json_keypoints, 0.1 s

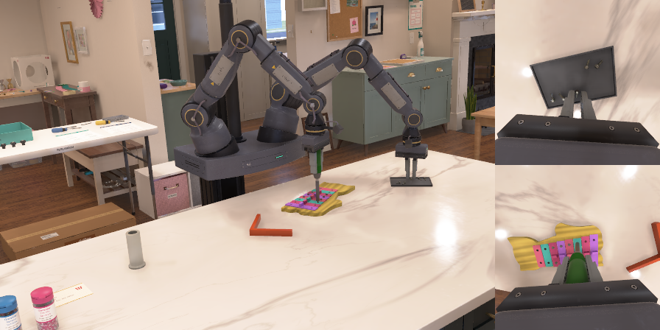R 436 24 901, -1 0 -100, 35 -94 0, 29. L 467 466 782, 0 0 -100, -89 -45 0, 12. Base. Camera 1759 -1112 1434, -80 52 -28, 56 83 -7
{"right": {"points": [437.0, 24.0, 1021.1, 427.4, 46.8, 901.2, 444.8, 0.8, 901.1]}, "left": {"points": [467.2, 466.7, 901.8, 453.2, 459.2, 781.8, 481.3, 473.5, 781.8]}, "base": [0.0, 0.0, 0.000]}

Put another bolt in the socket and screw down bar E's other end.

{"right": {"points": [436.2, 22.7, 1017.3, 432.1, 32.9, 897.4, 439.2, 14.2, 897.2]}, "left": {"points": [467.5, 468.0, 899.2, 453.6, 460.5, 779.2, 481.7, 474.8, 779.2]}, "base": [0.0, -0.1, 0.000]}
